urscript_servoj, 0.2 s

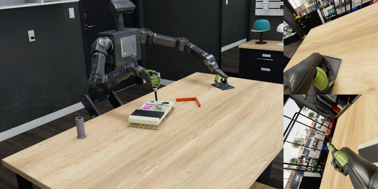R joints 36 42 -18 93 15 -40 140, 684 -359 254, 87 49 7, 48 -80 -35, 0, tips 66 95 80, 22 37 74, 5 32 70, -11 31 69, -28 42 74. L joints 74 36 -90 54 68 -38 50, 693 286 -2, 7 -25 -97, -96 -29 1, 0, tips 18 -39 105, 19 -52 107, 6 -43 70, -10 -40 62, -21 -39 56. Torso joints 338. Base. Camera 1712 -1724 731, -62 71 -32, 76 64 -6
servoj([0.6267, 0.7285, -0.3059, 1.6152, 0.2667, -0.6918, 2.4449]) # right
rq_move(255) # right
set_thumb([0.066, 0.095, 0.080]) # right
set_index([0.022, 0.037, 0.074]) # right
set_middle([0.005, 0.032, 0.070]) # right
set_ring([-0.011, 0.031, 0.069]) # right
set_little([-0.028, 0.042, 0.074]) # right
servoj([1.2947, 0.6255, -1.5726, 0.9348, 1.1916, -0.6601, 0.8785]) # left
rq_move(255) # left
set_thumb([0.018, -0.039, 0.105]) # left
set_index([0.019, -0.052, 0.107]) # left
set_middle([0.006, -0.043, 0.070]) # left
set_ring([-0.010, -0.040, 0.062]) # left
set_little([-0.021, -0.039, 0.056]) # left
set_torso([0.338])
set_base([0.000, 0.000, 0.0000])

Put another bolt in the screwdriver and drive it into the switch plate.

servoj([0.6421, 0.7351, -0.3088, 1.6192, 0.2827, -0.7098, 2.4362]) # right
set_thumb([0.064, 0.096, 0.080]) # right
set_index([0.022, 0.039, 0.068]) # right
set_middle([0.005, 0.036, 0.064]) # right
set_ring([-0.011, 0.033, 0.064]) # right
set_little([-0.029, 0.043, 0.073]) # right
servoj([1.2921, 0.6253, -1.5733, 0.9336, 1.1935, -0.6610, 0.8764]) # left
set_thumb([0.018, -0.041, 0.105]) # left
set_index([0.019, -0.051, 0.107]) # left
set_middle([0.006, -0.043, 0.069]) # left
set_ring([-0.010, -0.040, 0.061]) # left
set_little([-0.021, -0.040, 0.055]) # left
